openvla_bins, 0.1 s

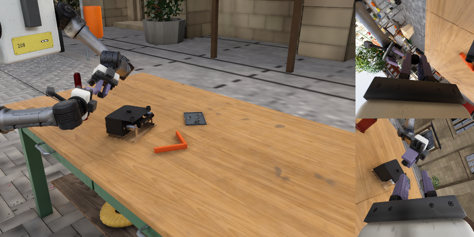R -307 -80 1107, 12 -39 91, 24 -88 -41, 32. L -296 -102 1228, -9 83 -55, 76 42 50, 19. Base. Camera 1363, -2 -92 -39

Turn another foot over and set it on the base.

128 128 128 128 128 128 88 128 131 137 154 139 121 0 128 128 128
